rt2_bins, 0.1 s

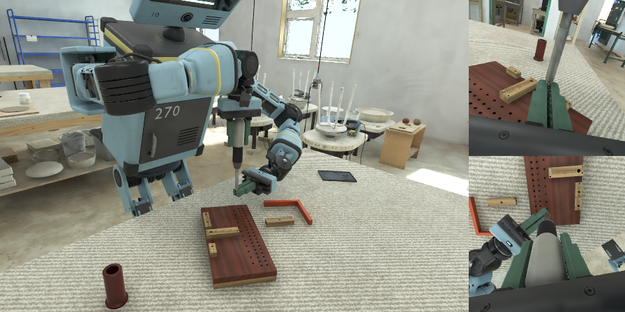R 382 -2 1045, 0 1 -100, -41 -91 -1, 35. L 383 8 878, 0 -100 -8, -100 0 0, 3. Base. Camera 907 -564 1303, -64 67 -37, 71 70 4

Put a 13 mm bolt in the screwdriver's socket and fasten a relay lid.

0 128 128 126 128 128 128 253 128 128 128 128 128 128 243 128 128 128
